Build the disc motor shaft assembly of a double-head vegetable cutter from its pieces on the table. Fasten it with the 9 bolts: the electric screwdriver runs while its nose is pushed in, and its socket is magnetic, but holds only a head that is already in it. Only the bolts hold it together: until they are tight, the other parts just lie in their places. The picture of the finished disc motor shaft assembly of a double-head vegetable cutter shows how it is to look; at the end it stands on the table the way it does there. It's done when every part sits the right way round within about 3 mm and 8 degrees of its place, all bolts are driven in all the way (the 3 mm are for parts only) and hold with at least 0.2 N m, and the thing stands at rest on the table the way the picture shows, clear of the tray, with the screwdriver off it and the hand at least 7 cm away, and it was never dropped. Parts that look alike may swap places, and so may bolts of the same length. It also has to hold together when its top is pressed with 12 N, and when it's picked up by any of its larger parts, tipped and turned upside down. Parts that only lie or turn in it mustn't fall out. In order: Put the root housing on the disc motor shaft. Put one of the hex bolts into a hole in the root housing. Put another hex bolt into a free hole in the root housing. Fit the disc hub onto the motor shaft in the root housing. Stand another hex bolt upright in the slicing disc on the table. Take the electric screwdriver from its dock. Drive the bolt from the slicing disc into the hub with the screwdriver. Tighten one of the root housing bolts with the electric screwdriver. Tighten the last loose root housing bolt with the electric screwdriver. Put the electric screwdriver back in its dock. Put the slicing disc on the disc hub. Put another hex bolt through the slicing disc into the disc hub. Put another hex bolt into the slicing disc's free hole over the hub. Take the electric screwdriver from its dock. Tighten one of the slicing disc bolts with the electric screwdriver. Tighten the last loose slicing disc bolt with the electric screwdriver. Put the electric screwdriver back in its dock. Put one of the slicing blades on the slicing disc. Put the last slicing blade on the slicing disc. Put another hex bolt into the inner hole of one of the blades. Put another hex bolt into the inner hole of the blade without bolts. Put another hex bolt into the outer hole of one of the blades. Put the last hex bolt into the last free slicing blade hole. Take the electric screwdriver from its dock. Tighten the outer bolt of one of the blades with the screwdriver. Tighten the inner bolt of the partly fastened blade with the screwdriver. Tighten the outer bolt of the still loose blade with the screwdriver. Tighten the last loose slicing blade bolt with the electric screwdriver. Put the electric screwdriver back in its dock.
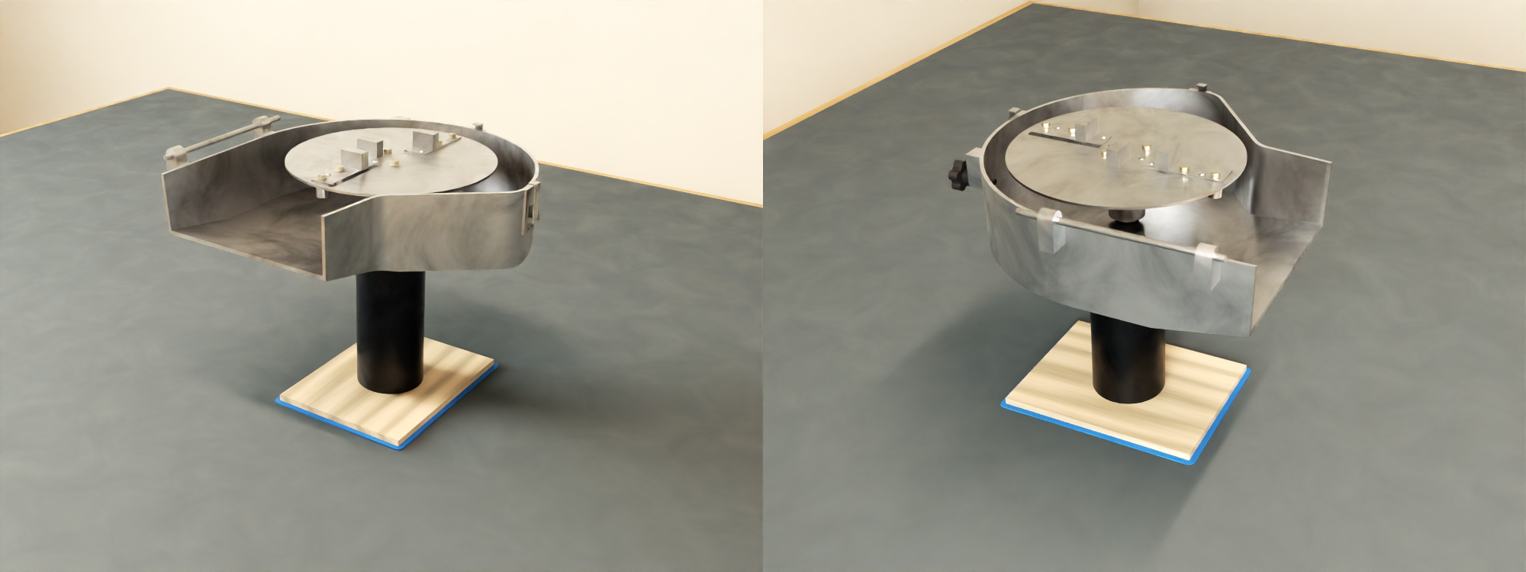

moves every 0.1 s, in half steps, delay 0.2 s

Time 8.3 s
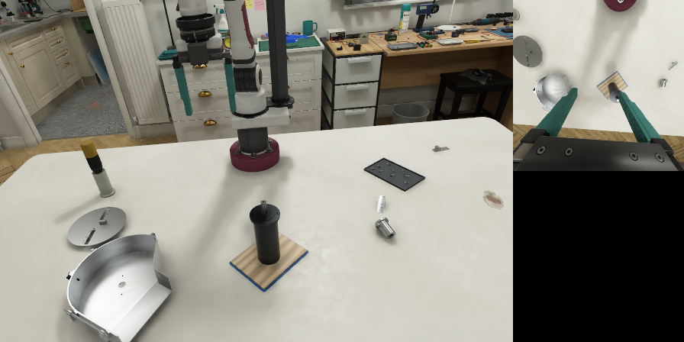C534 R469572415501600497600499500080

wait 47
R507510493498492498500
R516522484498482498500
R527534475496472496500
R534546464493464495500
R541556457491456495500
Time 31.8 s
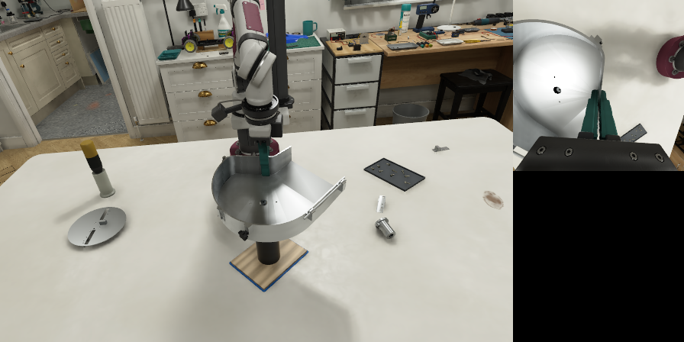C534 R493608407502599517515483598003

R505498506
R503504506490500499500
R503508506484500498500
R501510506482500500500
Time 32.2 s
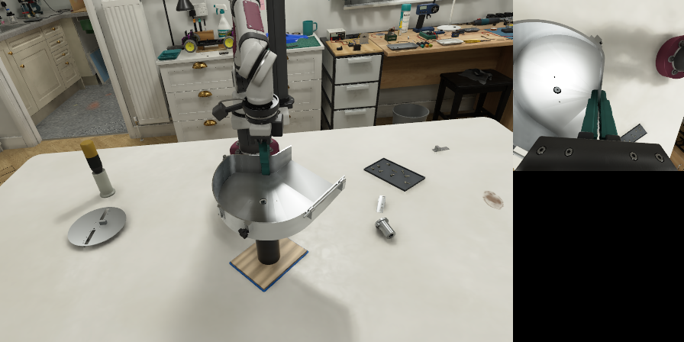C534 R493608408502599516515484598003

R500510504482500500500
R500510504482498500500
R500508502484500500500
R502506500
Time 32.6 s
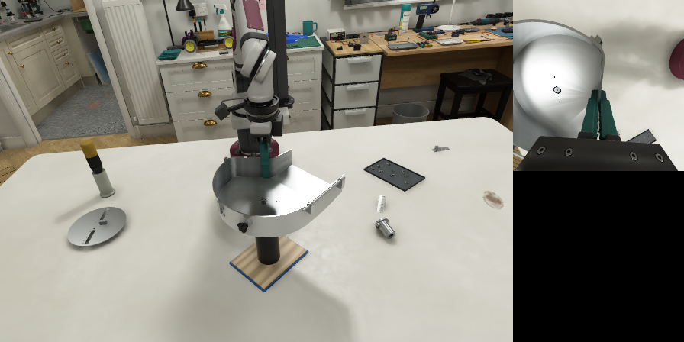C534 R493611408502600503515497599003

R502506500
hold
hold
hold
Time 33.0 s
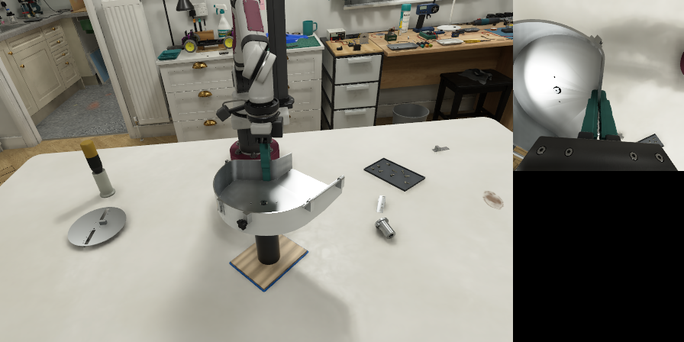C534 R493613408501600496516503599003

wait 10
R500498498
R500504500
R500512500
R498514500
R498514500496498498500
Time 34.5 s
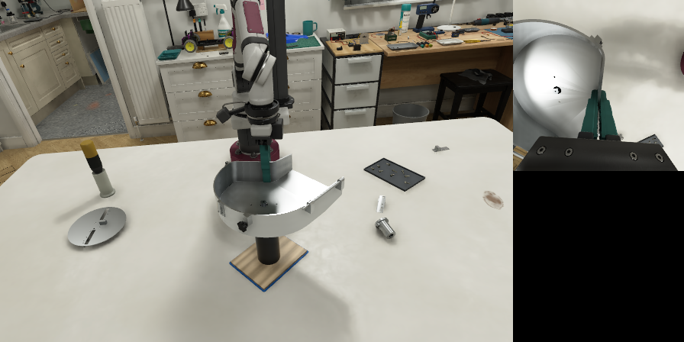C534 R493614408501600497516503599003

R498512502
R500510504492500501500
R500508504
R500506504
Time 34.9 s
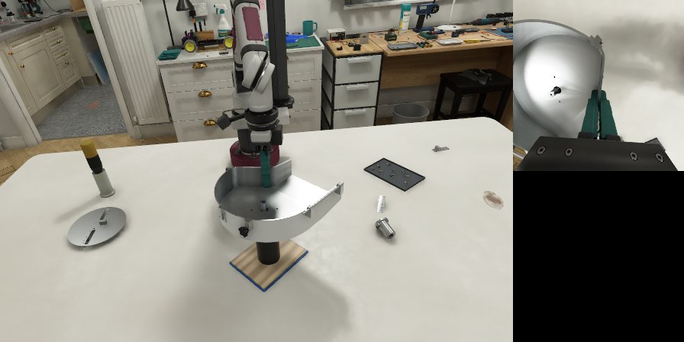C534 R493618408502600495514504599003

R500504502
hold
R500500498
R500498496
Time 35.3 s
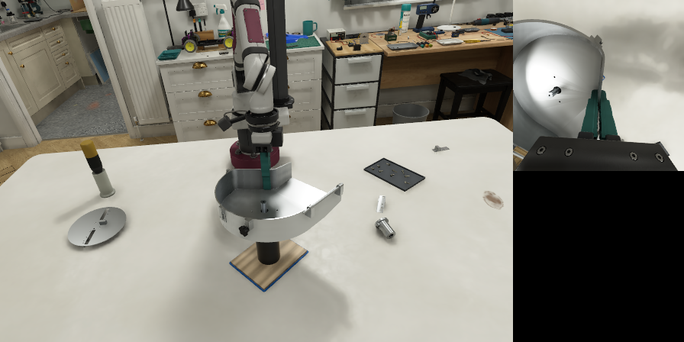C534 R493620408502600492514507599003

R500496496500500500500
R500496496500500500500
R500496498500500500500
R500496498
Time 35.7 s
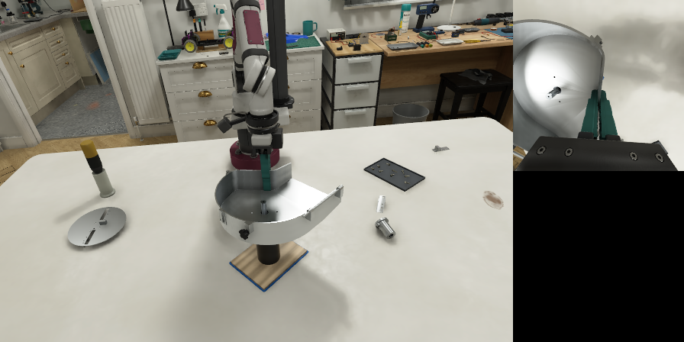C534 R493620408502600494515505599003

hold
R500496500498500500500
hold
hold
R500498498
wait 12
R500500498500500500521
hold
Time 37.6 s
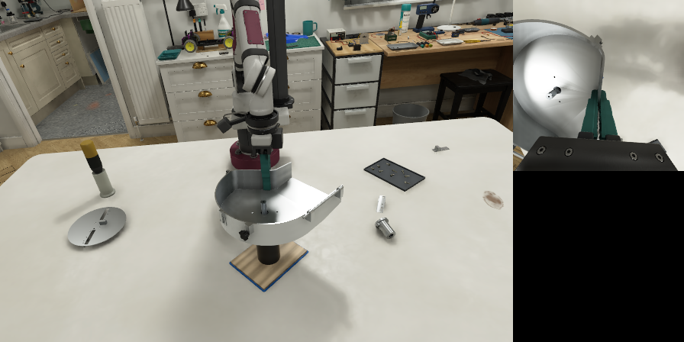C534 R493620408502600496515503599003

hold
hold
hold
hold
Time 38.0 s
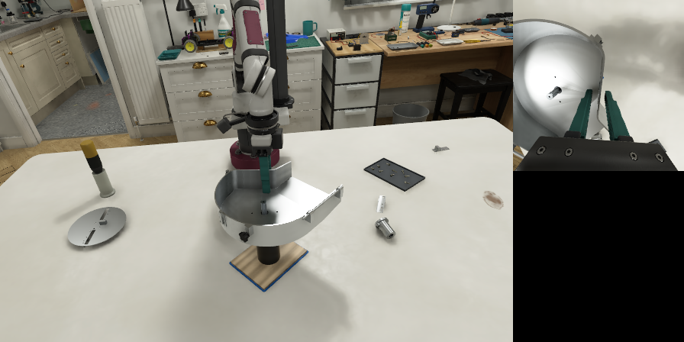C534 R493620408502600496515503599024

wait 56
R500492502
R500472502
R502448502
R506428501498500498500
R529428507499508492510
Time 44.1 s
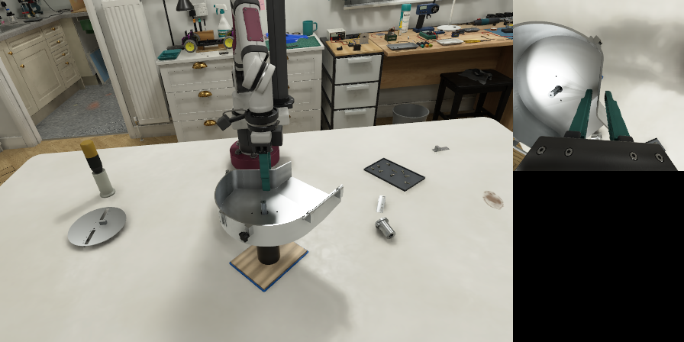C534 R493617408502600496515504599024

R568450516504520483500
R598480527510528479518
R607506536516534478500
R606526542522538477510
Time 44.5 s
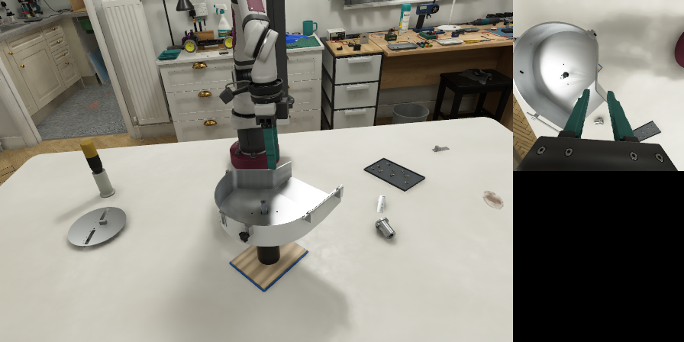C534 R500603410507600495522503598034

R604536542528540479500
R602542545530542480510
R598546547532544484500
R594550549535546488510
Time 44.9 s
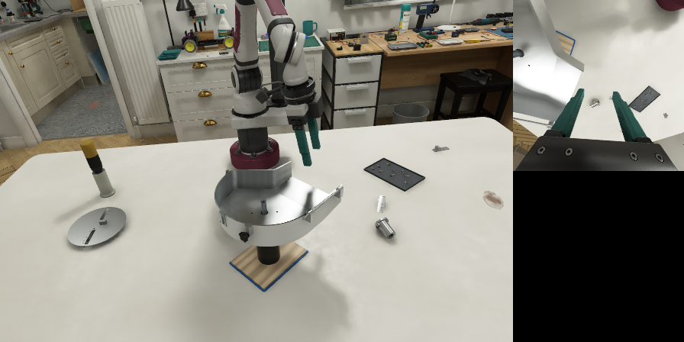C534 R523607419522597506547484587054

R591550552537546490500
R587550552540548493500
R583552553540550499500
R579554553541550503500
